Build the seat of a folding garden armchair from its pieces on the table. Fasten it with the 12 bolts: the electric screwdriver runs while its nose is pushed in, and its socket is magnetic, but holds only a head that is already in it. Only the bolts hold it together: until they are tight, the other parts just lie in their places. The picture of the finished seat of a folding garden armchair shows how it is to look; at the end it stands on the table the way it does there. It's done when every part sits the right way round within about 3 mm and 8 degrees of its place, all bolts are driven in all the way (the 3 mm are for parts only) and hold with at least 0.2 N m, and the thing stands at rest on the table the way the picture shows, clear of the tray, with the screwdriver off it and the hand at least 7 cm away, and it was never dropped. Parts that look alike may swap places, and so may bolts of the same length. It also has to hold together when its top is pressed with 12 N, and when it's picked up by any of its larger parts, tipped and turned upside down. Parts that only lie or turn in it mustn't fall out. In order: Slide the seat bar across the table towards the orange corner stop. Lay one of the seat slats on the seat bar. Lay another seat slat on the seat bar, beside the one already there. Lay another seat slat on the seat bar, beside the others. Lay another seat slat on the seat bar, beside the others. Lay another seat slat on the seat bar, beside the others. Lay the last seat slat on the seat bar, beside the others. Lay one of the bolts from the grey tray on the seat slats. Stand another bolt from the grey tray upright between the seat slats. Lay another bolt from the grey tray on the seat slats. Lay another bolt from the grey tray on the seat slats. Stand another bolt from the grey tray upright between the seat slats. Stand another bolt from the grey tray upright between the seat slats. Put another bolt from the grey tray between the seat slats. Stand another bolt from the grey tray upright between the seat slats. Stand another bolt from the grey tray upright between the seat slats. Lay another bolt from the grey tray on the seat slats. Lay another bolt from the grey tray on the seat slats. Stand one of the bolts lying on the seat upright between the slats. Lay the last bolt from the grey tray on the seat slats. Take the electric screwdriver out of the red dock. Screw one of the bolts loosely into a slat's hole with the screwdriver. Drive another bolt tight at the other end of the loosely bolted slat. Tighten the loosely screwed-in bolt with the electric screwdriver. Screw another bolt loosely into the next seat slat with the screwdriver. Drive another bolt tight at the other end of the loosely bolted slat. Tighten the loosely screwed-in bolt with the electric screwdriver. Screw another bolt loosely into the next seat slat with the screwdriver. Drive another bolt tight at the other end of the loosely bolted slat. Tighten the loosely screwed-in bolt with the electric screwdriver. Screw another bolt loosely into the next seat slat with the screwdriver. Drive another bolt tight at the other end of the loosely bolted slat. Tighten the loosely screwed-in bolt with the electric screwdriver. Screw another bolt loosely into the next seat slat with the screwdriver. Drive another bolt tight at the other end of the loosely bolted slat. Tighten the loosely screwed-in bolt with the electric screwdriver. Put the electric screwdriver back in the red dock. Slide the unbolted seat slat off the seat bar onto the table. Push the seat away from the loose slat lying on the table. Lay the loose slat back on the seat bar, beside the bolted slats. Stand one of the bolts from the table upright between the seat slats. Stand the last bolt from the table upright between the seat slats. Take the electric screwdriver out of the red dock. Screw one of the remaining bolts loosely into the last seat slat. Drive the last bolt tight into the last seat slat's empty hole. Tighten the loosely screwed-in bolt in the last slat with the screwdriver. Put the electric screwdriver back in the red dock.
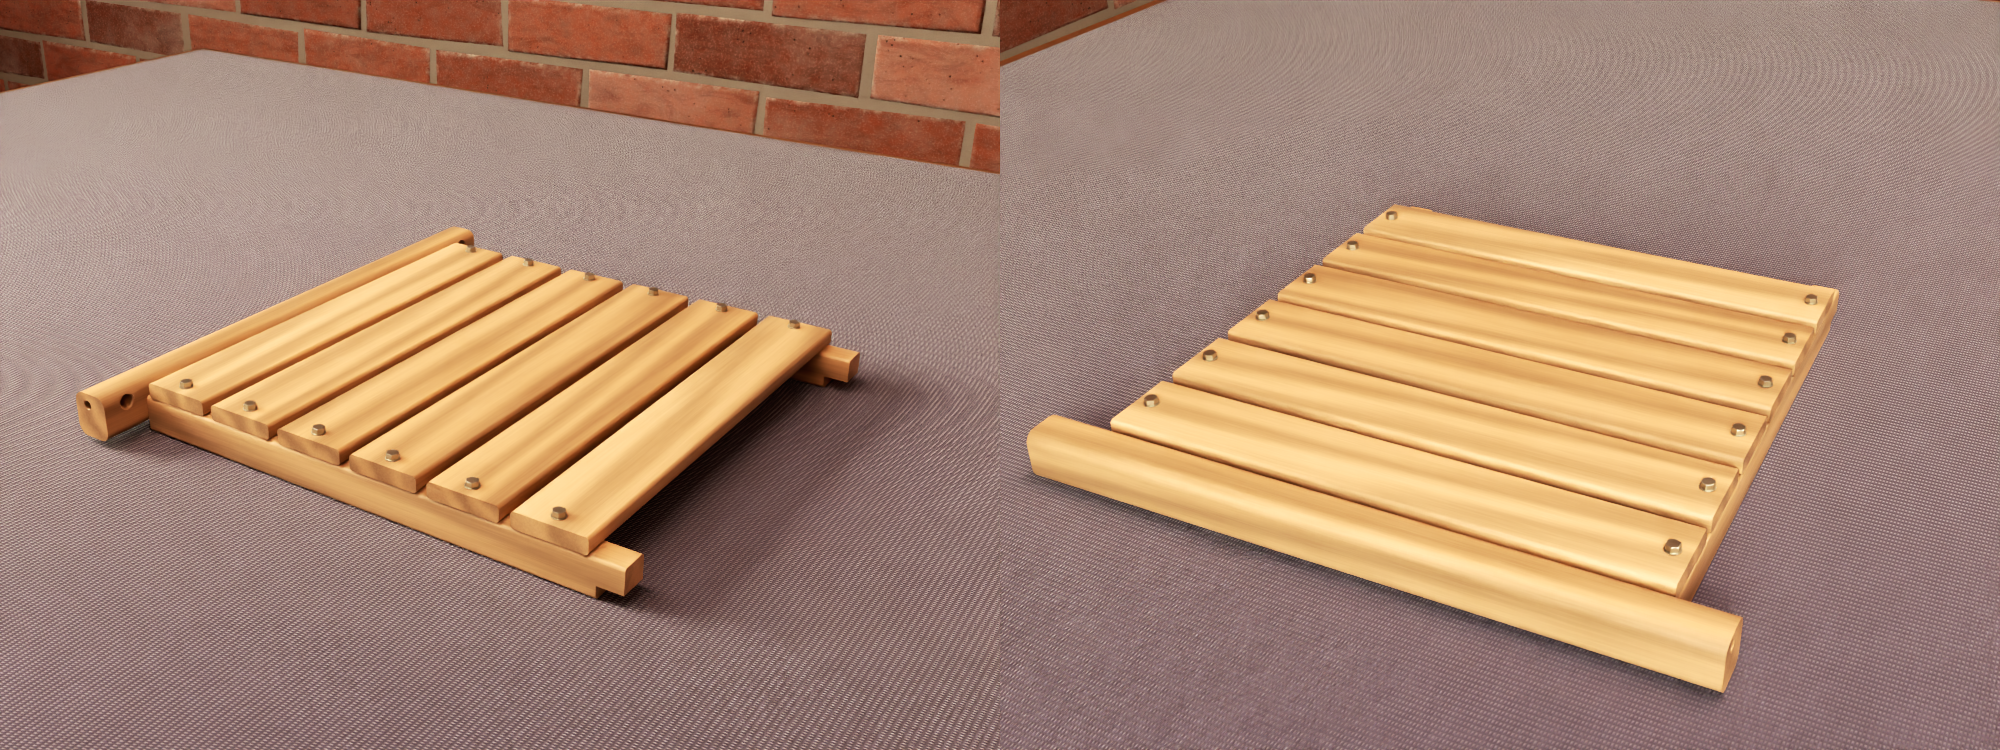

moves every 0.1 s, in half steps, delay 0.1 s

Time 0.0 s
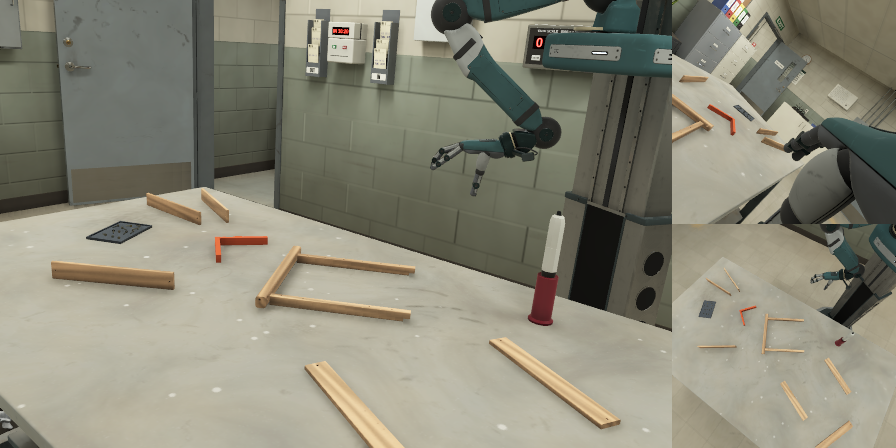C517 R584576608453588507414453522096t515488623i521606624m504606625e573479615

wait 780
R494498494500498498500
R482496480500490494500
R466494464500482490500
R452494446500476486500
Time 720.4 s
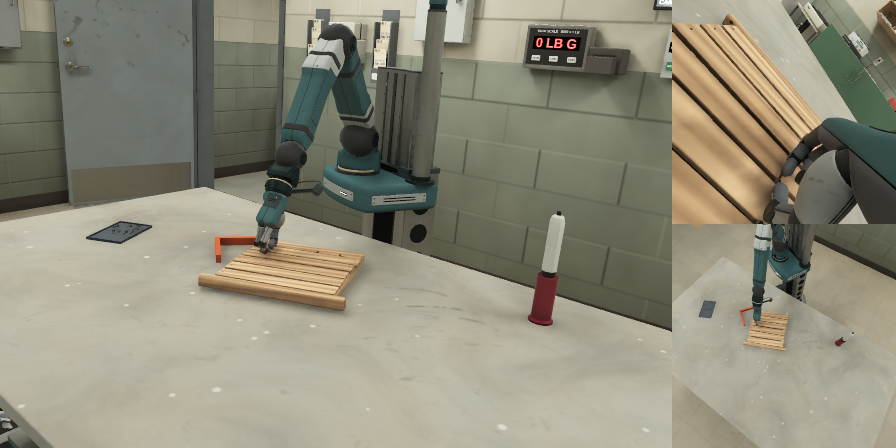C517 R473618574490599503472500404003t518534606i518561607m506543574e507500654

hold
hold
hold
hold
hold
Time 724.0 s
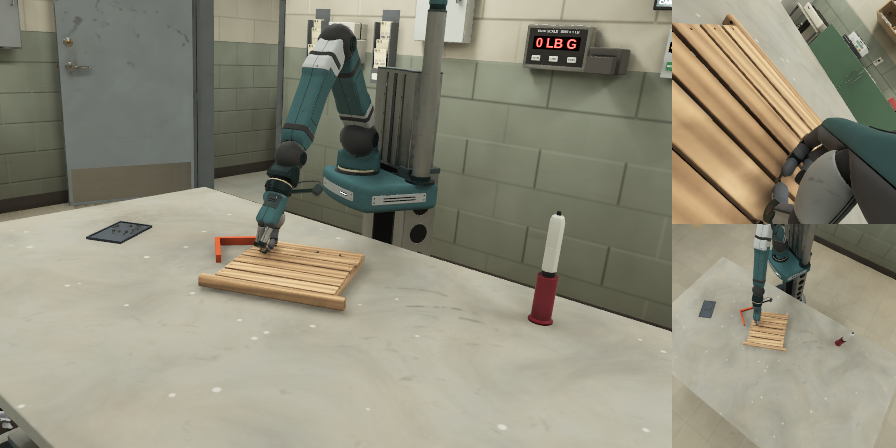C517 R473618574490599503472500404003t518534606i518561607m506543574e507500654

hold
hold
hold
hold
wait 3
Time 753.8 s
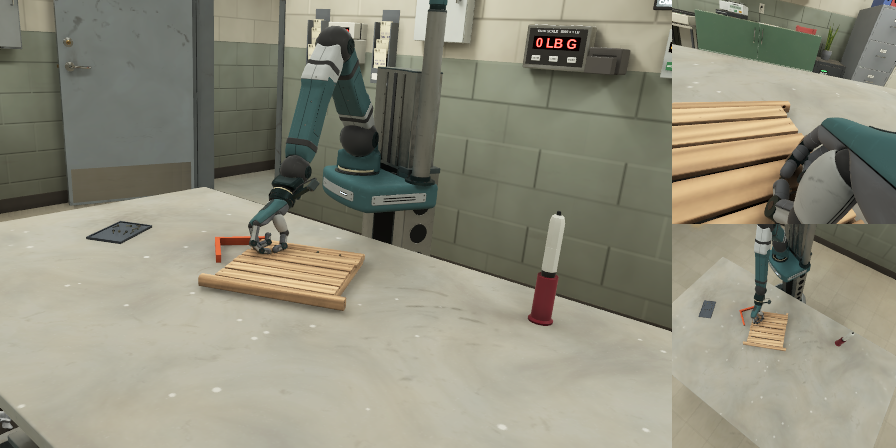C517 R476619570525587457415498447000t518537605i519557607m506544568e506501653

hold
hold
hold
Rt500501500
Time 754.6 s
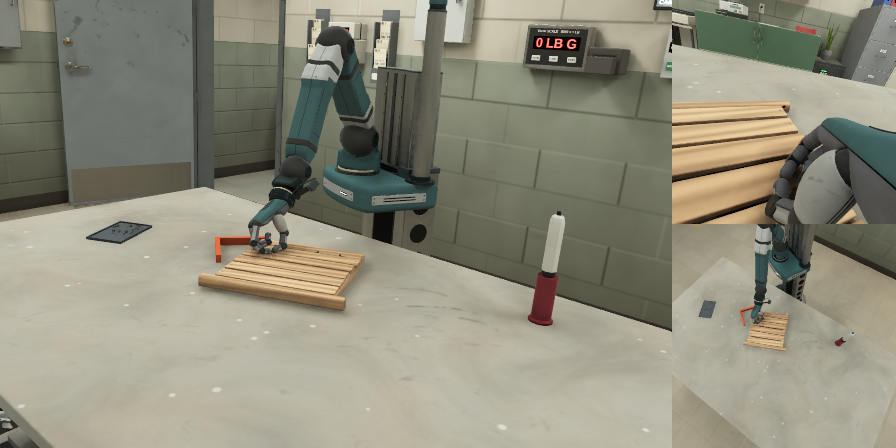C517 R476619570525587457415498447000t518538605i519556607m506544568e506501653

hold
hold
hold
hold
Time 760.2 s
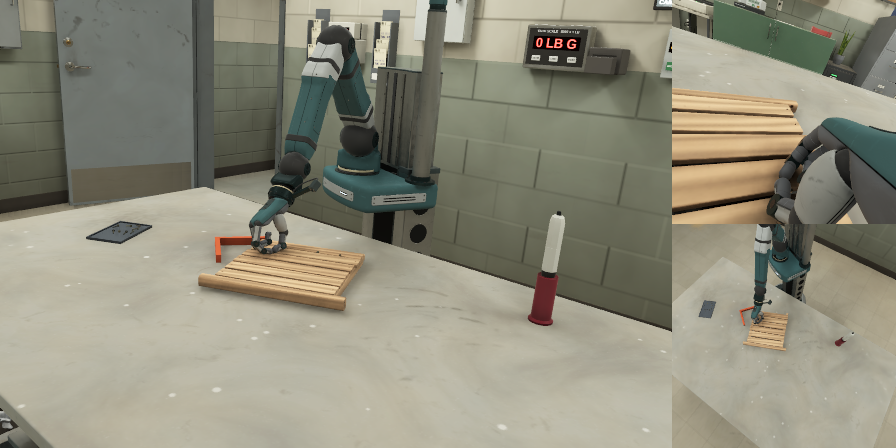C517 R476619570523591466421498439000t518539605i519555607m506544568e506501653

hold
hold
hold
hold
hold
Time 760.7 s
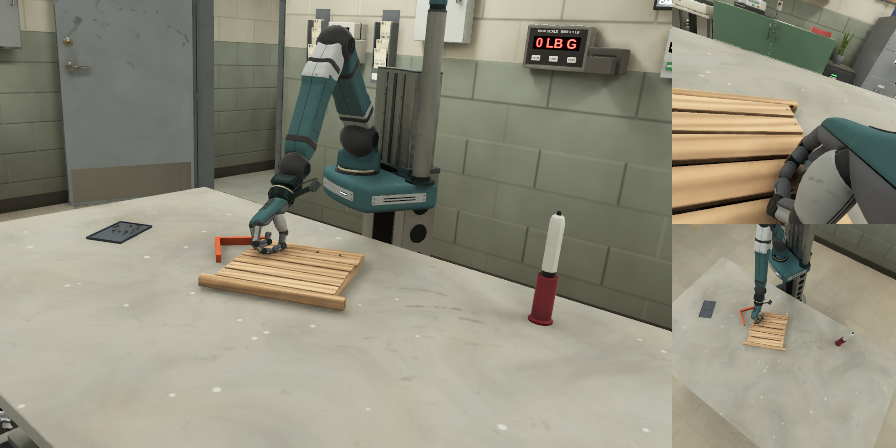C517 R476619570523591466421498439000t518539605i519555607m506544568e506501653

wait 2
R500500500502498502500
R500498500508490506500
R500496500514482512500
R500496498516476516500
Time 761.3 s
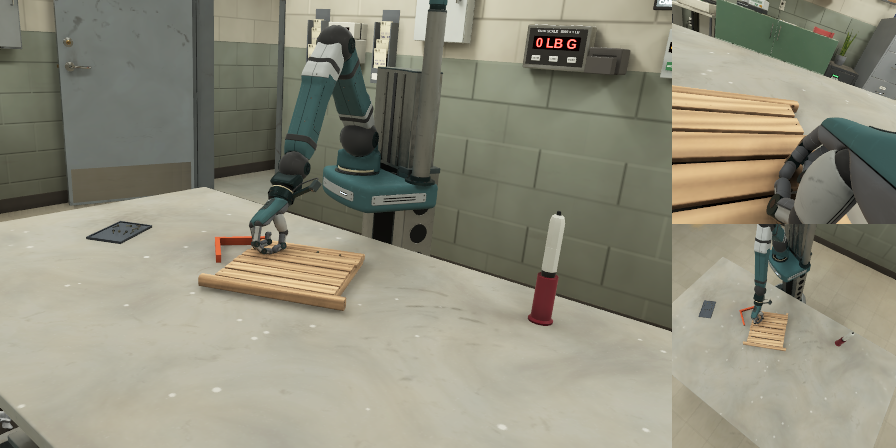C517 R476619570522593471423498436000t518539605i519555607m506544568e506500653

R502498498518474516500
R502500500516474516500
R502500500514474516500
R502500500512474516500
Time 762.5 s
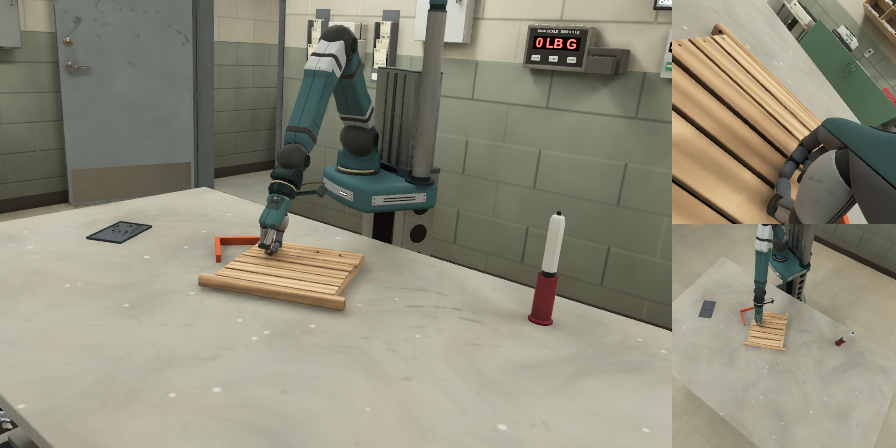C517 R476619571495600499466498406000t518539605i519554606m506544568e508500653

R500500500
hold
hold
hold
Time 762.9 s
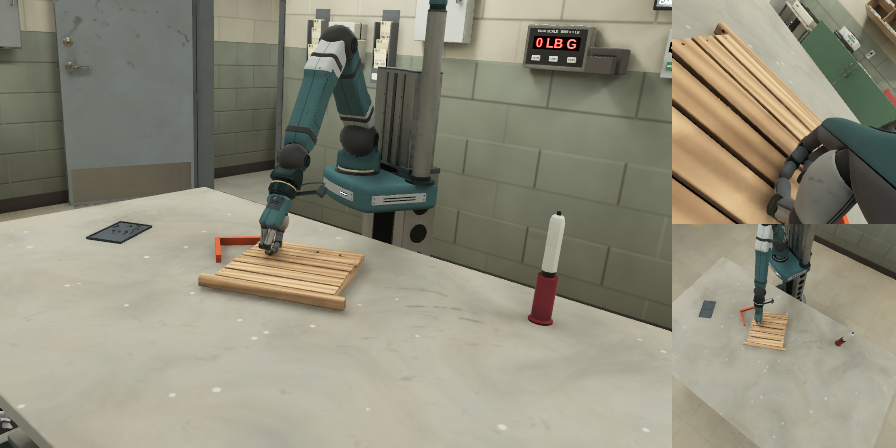C517 R476619571495600500466498406000t518539605i519554606m506544568e508500653

hold
hold
hold
hold
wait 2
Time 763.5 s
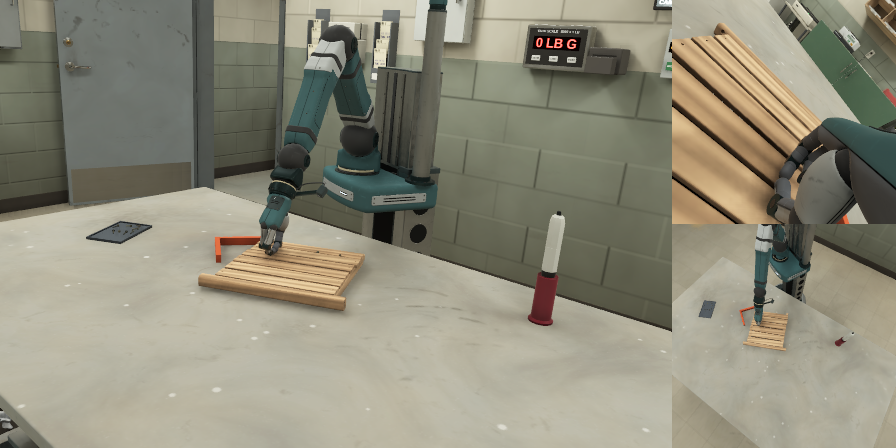C517 R476619571495600500466498406000t518539605i519554606m506544568e508500653

hold
hold
hold
hold
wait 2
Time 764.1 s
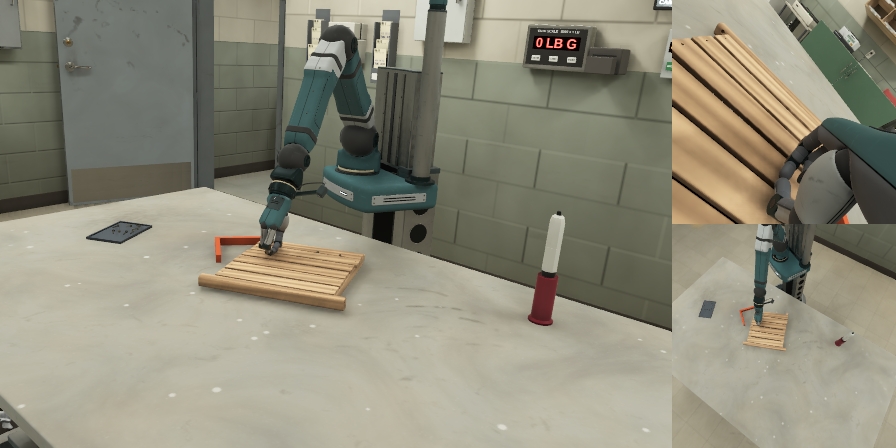C517 R476619571495600500466498406000t518539605i519554606m506544568e508500653

hold
hold
hold
hold
hold
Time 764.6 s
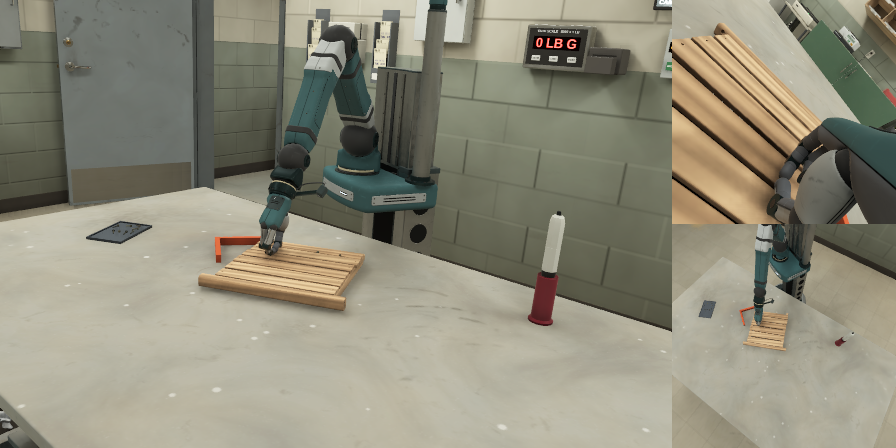C517 R476619571495600500466498406000t518539605i519554606m506544568e508500653

hold
hold
hold
hold
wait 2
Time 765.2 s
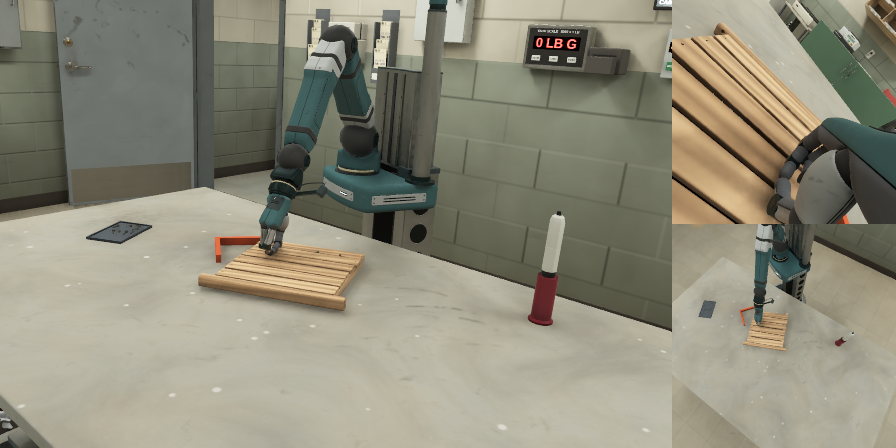C517 R476619571495600500466498406000t518539605i519554606m506544568e508500653

hold
hold
hold
hold
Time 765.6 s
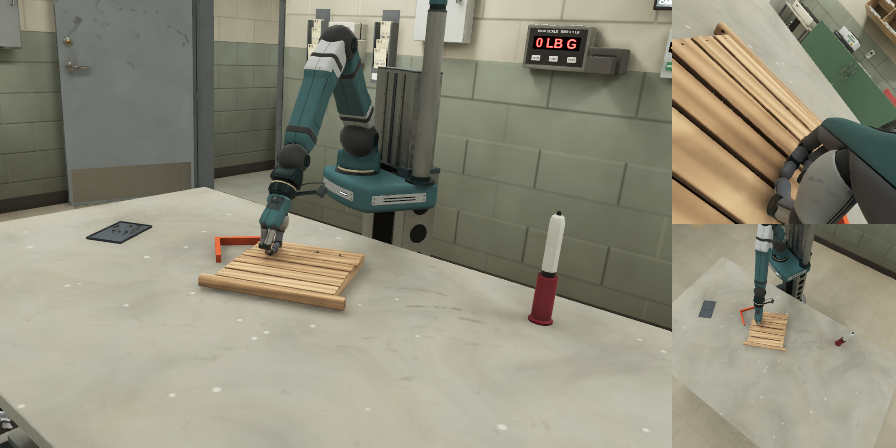C517 R476619571495600500466498406000t518539605i519554606m506544568e508500653

hold
hold
hold
hold
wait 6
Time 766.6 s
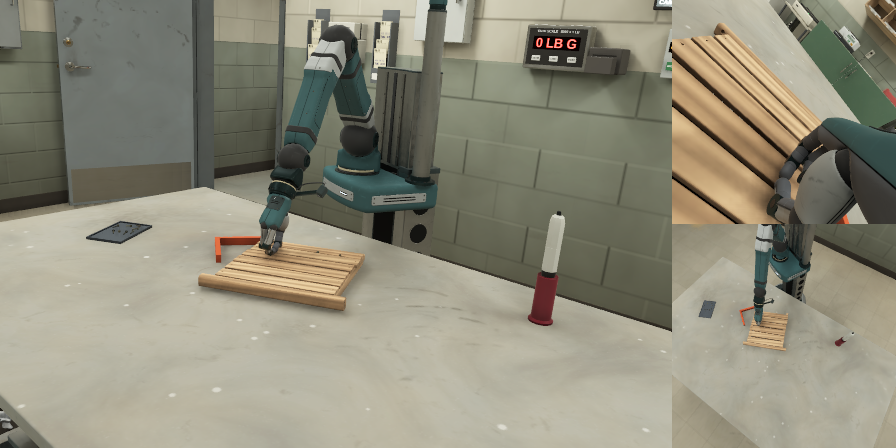C517 R476619571495600500466498406000t518539605i519554606m506544568e508500653

hold
hold
hold
hold
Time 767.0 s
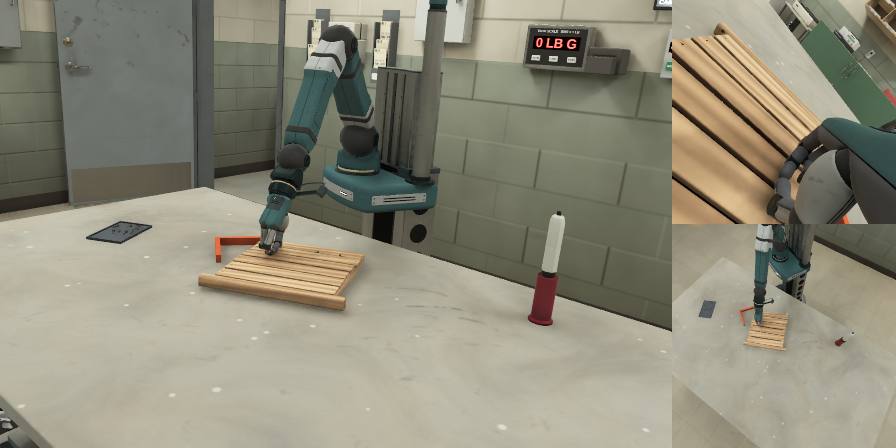C517 R476619571495600500466498406000t518539605i519554606m506544568e508500653

hold
hold
hold
hold
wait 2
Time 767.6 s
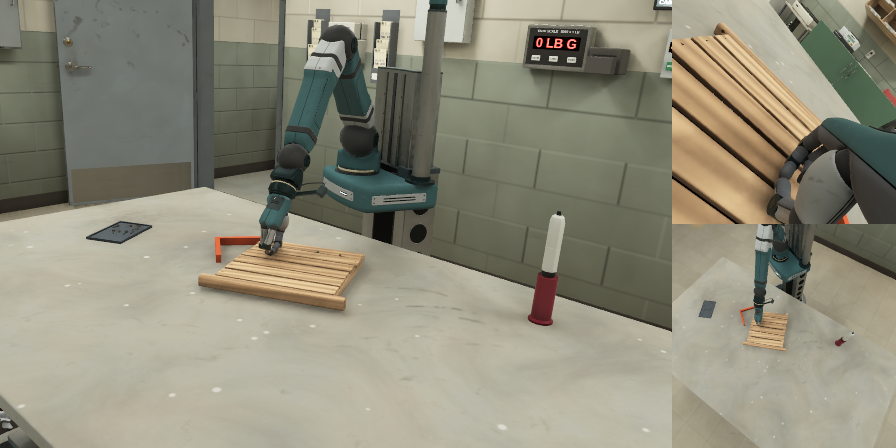C517 R476619571495600500466498406000t518539605i519554606m506544568e508500653

hold
hold
hold
hold
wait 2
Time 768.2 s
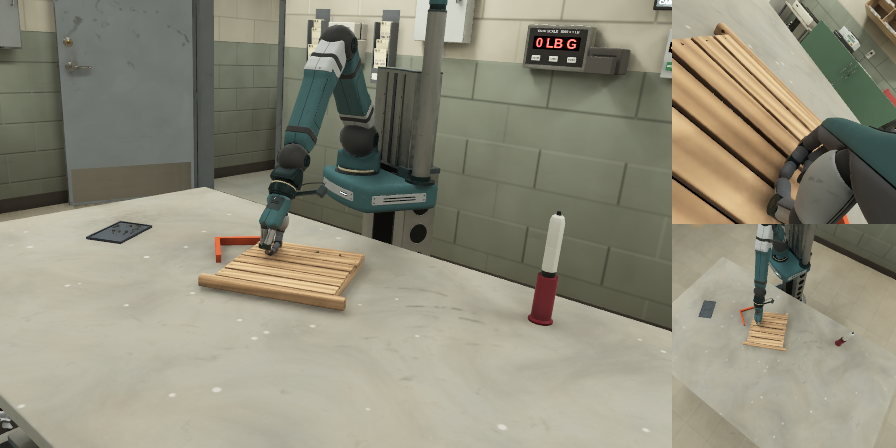C517 R476619571495600500466498406000t518539605i519554606m506544568e508500653

hold
hold
hold
hold
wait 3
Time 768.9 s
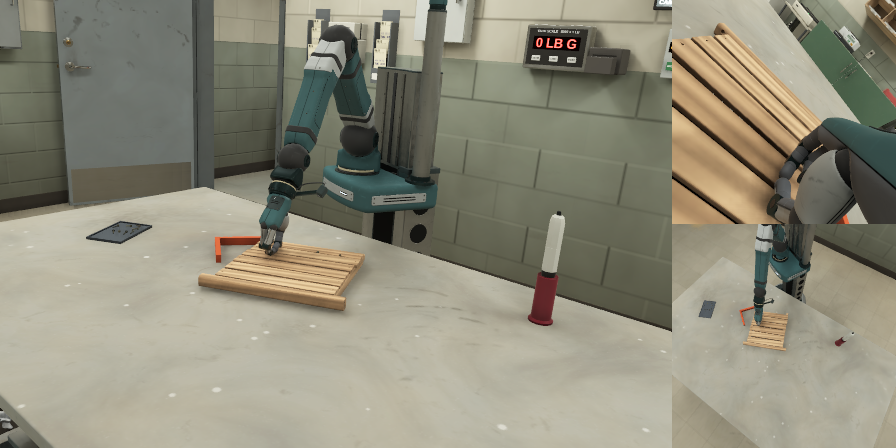C517 R476619571495600500466498406000t518539605i519554606m506544568e508500653

hold
hold
hold
hold
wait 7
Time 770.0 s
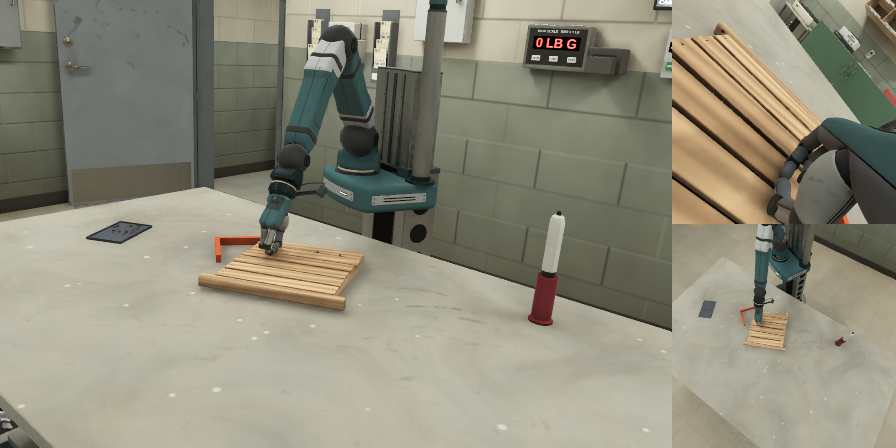C517 R476619571495600500466498406000t518539605i519554606m506544568e508500653

hold
hold
hold
hold
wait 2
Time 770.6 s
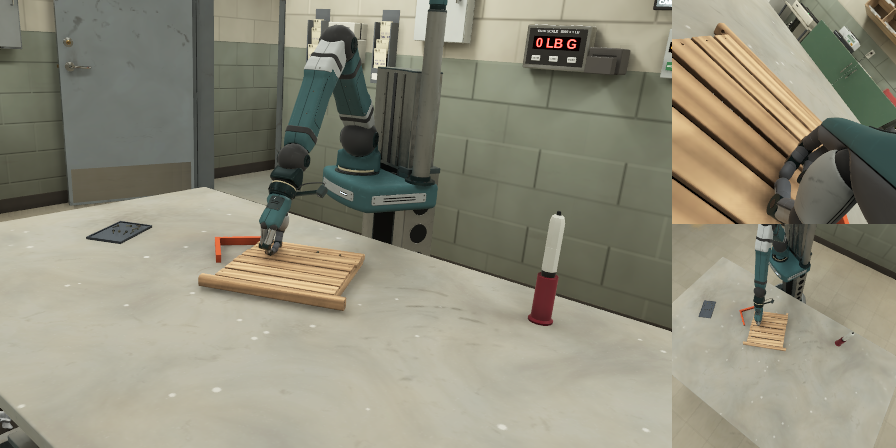C517 R476619571495600500466498406000t518539605i519554606m506544568e508500653

hold
hold
hold
hold
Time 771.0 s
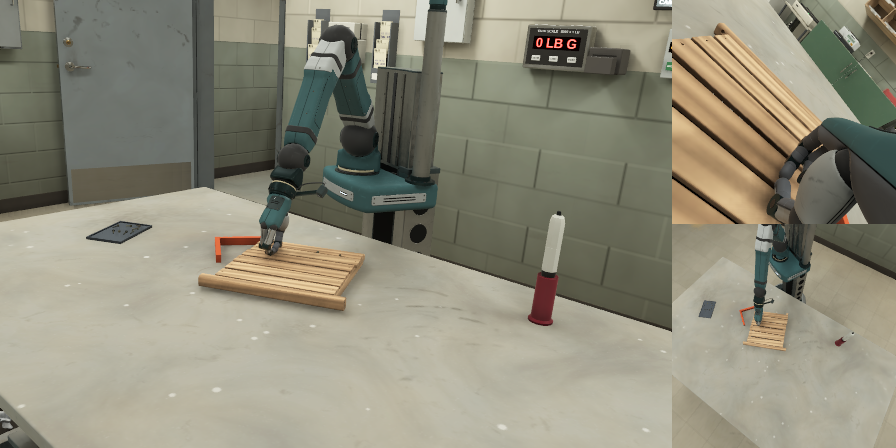C517 R476619571495600500466498406000t518539605i519554606m506544568e508500653

hold
hold
hold
hold
hold
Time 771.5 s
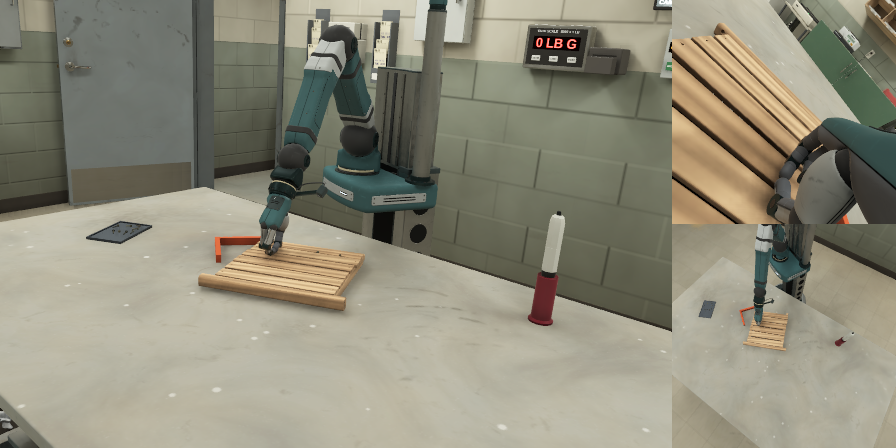C517 R476619571495600500466498406000t518539605i519554606m506544568e508500653

hold
R498500502m500500501
R496500504t500497501i499503501m500500503
R496500504t500495501i499505501m500500505
Rt500495501i499506501m500500505
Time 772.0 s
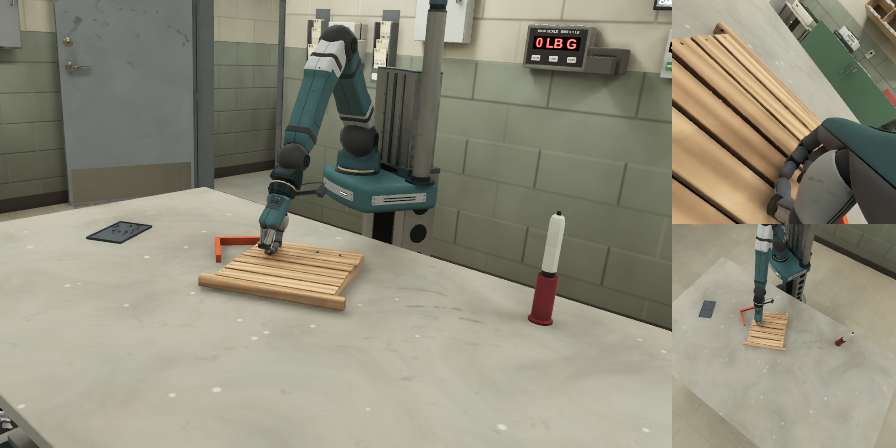C517 R475619572495600500466498406000t517538606i519555607m506544570e507500653

R496502504i499505502
R496504504m500500502
R496502502500500500500i500501500
hold
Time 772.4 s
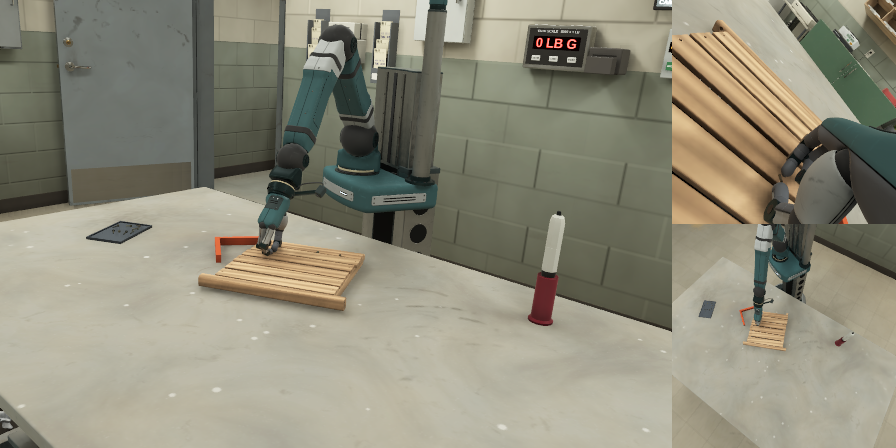C517 R475619572495600500466498406003t517534606i518560608m506544574e507500653

hold
hold
hold
Ri500500501
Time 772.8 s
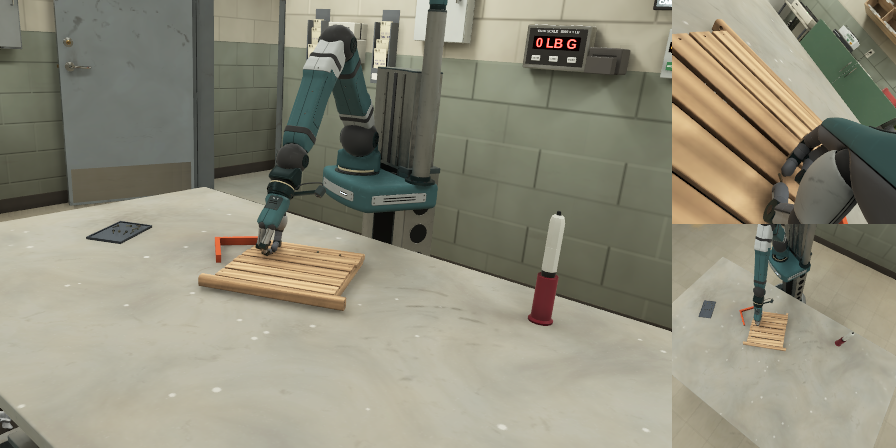C517 R475619572495600500466498406003t518534606i518561607m506544574e507500653

hold
Rt500499500
R502502502t500499501
R502502504i499501501
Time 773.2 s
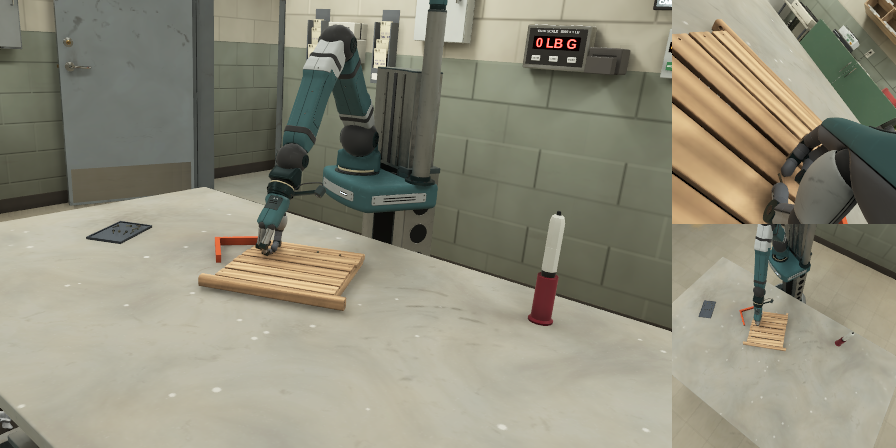C517 R475619572495600500466498406004t518534606i518560608m506544574e507500653

R502500504
R502500504
Rt500500499
R502502504
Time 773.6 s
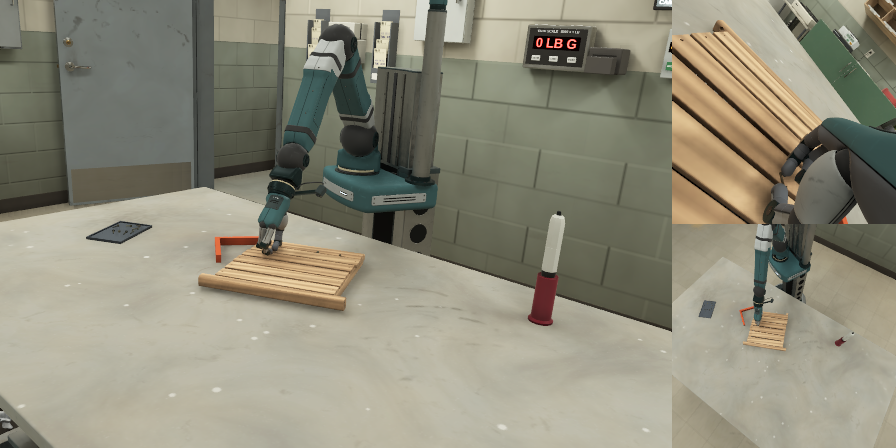C517 R475619573495600500466498406004t517533607i518561608m506544574e507500654

hold
R502500502
R502500502
R502500502
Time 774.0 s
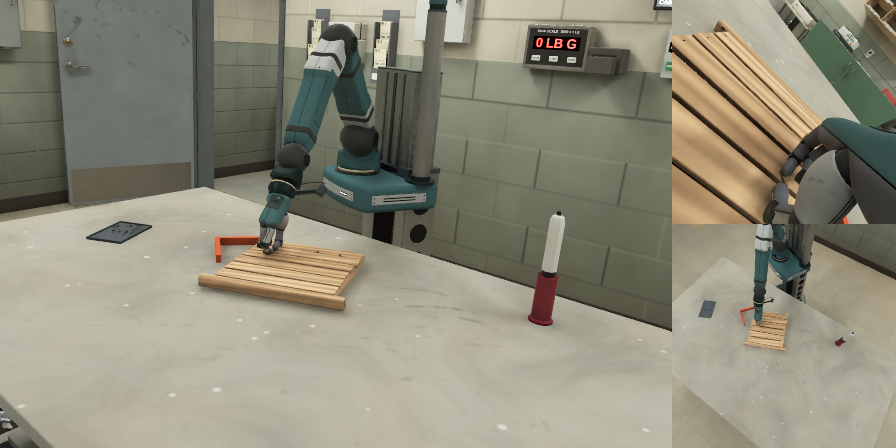C517 R475619573495600500466498406004t517533606i518561608m506544574e508500654

R502500502
R502500500500498500500t500500501i500499500
R502500500
R502502500
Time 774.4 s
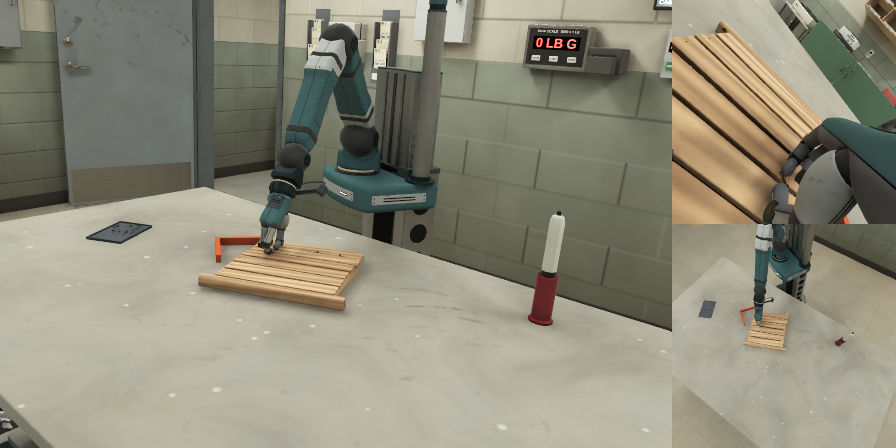C517 R476619574495600500466498406004t517533606i518561608m506544574e508499654

hold
R502500502
R502502502
R502502502
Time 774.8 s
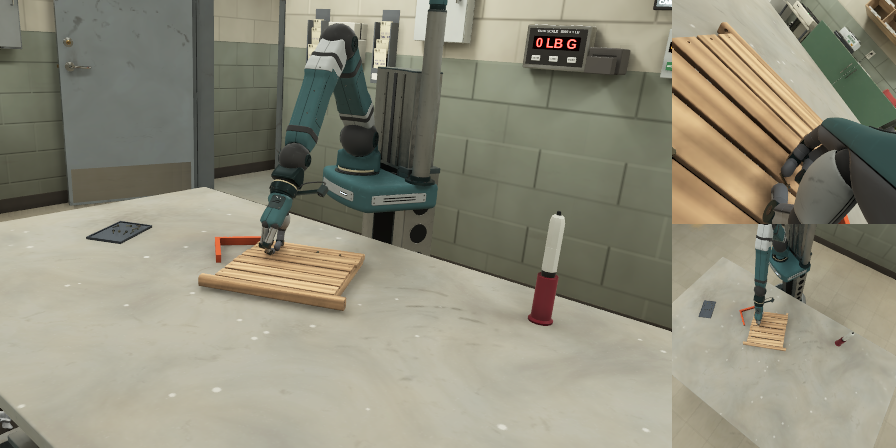C517 R476619574495600500466498406004t518533607i518560608m506544574e508499654

R502502502
R502502504
R502502504
R502502502
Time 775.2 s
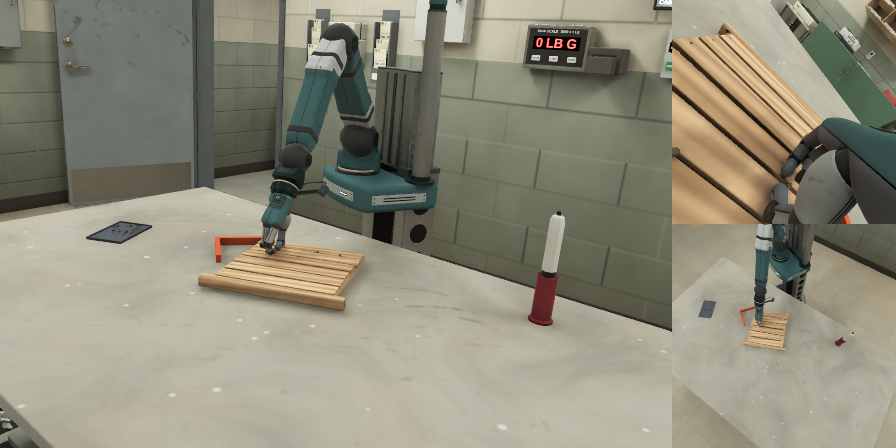C517 R477619574495600500466498406004t517533607i518560608m506544574e508499654

hold
R502502502i500501500
Rt501500500
R502500502
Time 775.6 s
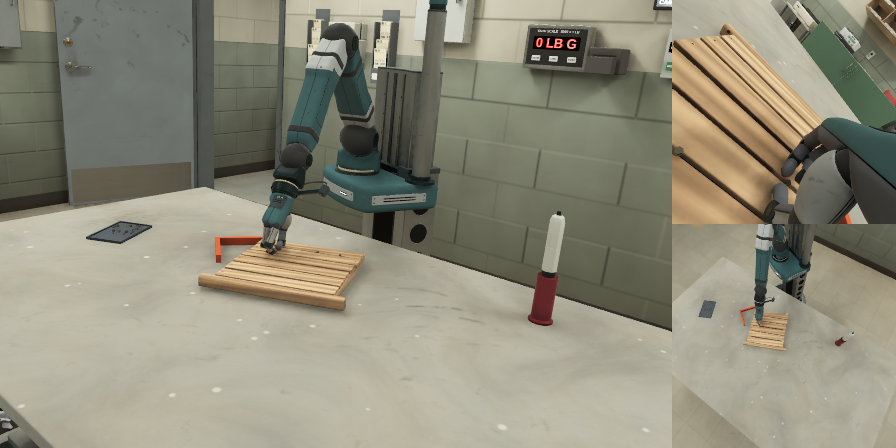C517 R477619574495600500467498406004t517534607i518560608m506544574e508499654

hold
Rt500499500
hold
hold
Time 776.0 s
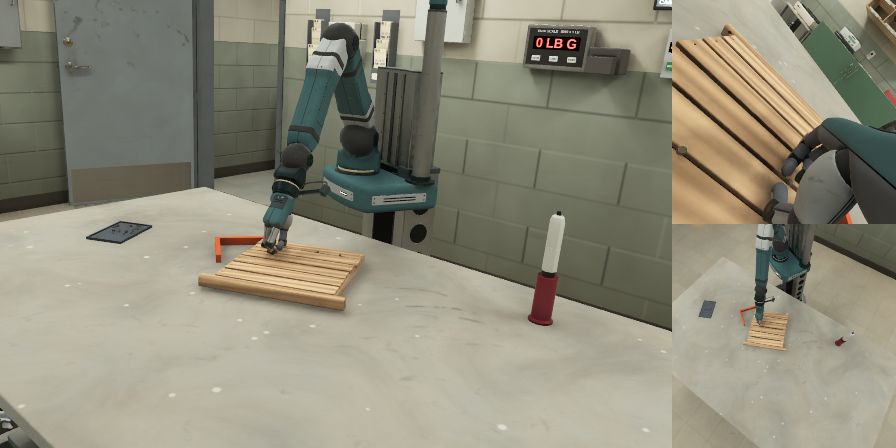C517 R478619575495600500467498406004t518534606i518561608m506544574e508499655

hold
hold
Ri500499500
hold
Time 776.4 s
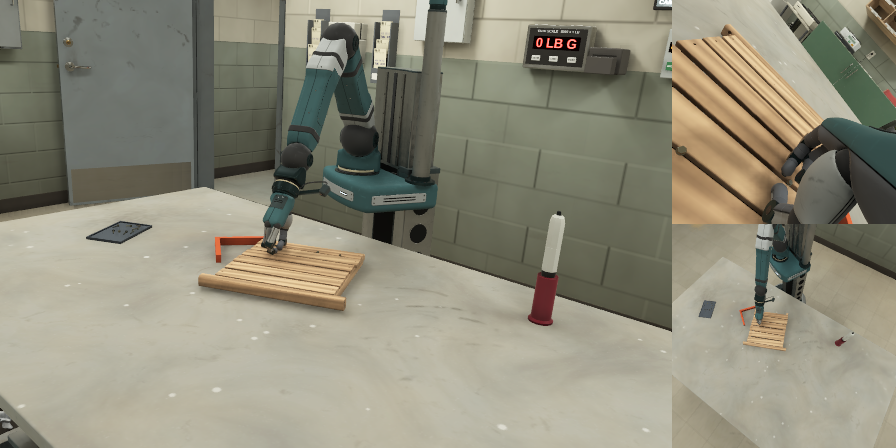C517 R478619575495600500467498406004t518533606i518561608m506544574e508499655

hold
hold
hold
hold
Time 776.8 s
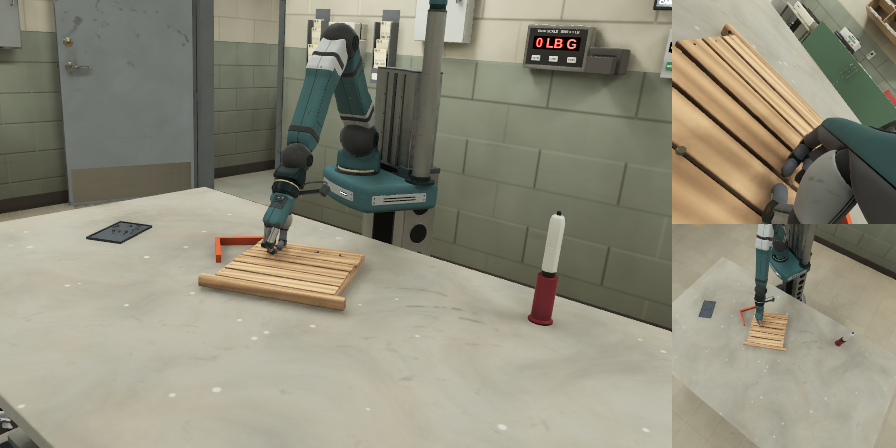C517 R478619575495600500467498406004t518533606i518560608m506544574e508499654

hold
hold
hold
hold
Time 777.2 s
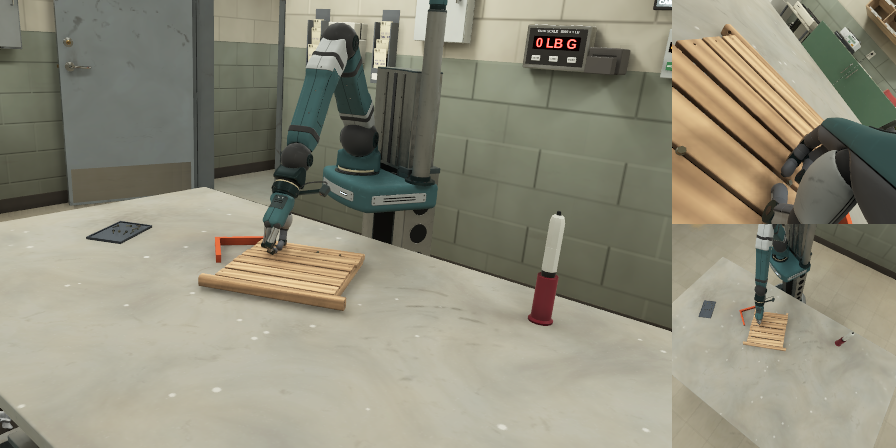C517 R477619575495600500467498406004t518533606i518560608m506544574e508499654

hold
hold
hold
hold
